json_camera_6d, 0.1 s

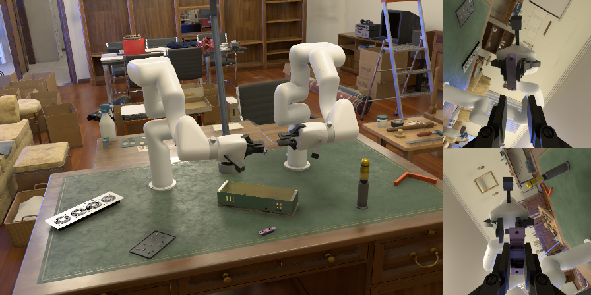R 125 -2 1535, 97 -5 23, -13 71 70, 16. L 230 -32 1561, -97 13 -20, 5 -70 -71, 26. Camera 856, -5 -93 -36
{"right": {"position": [0.125, -0.002, 1.535], "rotation": [0.192, 0.706, -0.682, -0.128, 0.707, 0.696], "gripper": 0.016}, "left": {"position": [0.230, -0.032, 1.561], "rotation": [0.235, 0.701, -0.674, 0.051, -0.701, -0.711], "gripper": 0.026}}

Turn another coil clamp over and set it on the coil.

{"right": {"position": [0.134, -0.016, 1.538], "rotation": [0.225, 0.701, -0.676, -0.057, 0.702, 0.709], "gripper": 0.000}, "left": {"position": [0.226, -0.029, 1.560], "rotation": [0.238, 0.702, -0.671, 0.054, -0.699, -0.713], "gripper": 0.026}}
